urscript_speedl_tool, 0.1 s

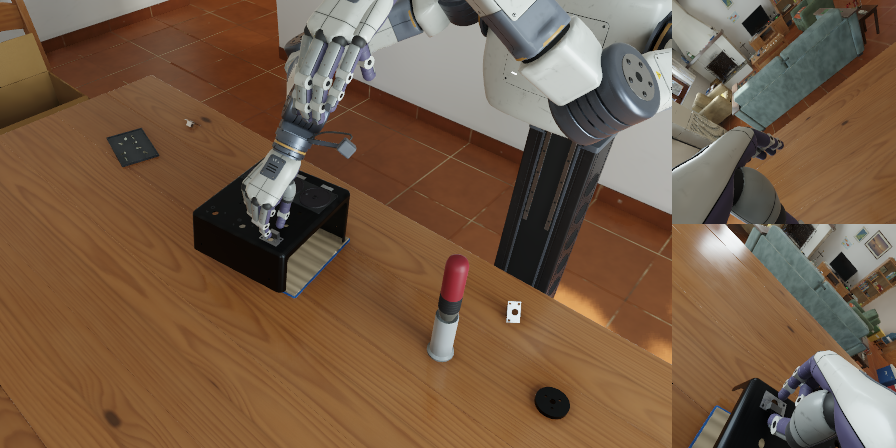R -113 696 776, -7 100 1, -59 -3 -81, 9, tips 15 30 124, 15 64 125, 7 43 70, -10 41 63, -22 40 57. L 1 333 619, 0 100 0, 68 0 74, 96, tips 15 12 123, 21 -106 124, 4 -106 125, -13 -107 122, -28 -104 102. Base. Camera 1611, 0 66 75, 100 0 0

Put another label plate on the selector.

speedl(in_tool([-0.004, 0.004, -0.064, 0.00, 0.00, 0.00]), a=5) # right
rq_move(210) # right
set_thumb([0.000, -0.085, 0.003]) # right
set_index([0.002, 0.091, 0.000]) # right
set_middle([0.000, 0.000, 0.000]) # right
set_ring([0.000, 0.000, 0.000]) # right
set_little([0.000, 0.000, 0.000]) # right
speedl(in_tool([0.000, 0.000, 0.000, 0.00, 0.00, 0.00]), a=5) # left
rq_move(0) # left
set_thumb([0.000, 0.000, 0.000]) # left
set_index([0.000, 0.000, 0.000]) # left
set_middle([0.000, 0.000, 0.000]) # left
set_ring([0.000, 0.000, 0.000]) # left
set_little([0.000, 0.000, 0.000]) # left
set_base([0.000, 0.000, 0.00])
